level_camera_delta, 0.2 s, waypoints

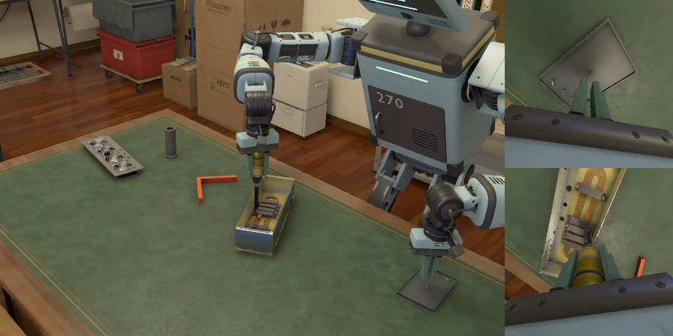R 29 769 1376, 1 100 -3, -94 0 -33, 32. L 453 879 1070, -1 100 0, -100 -1 1, 7. Base. Camera 918, 1 48 88, 100 -2 0

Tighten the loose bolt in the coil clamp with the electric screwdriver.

R501494500500500500468 L500500500501499500501 B500500500
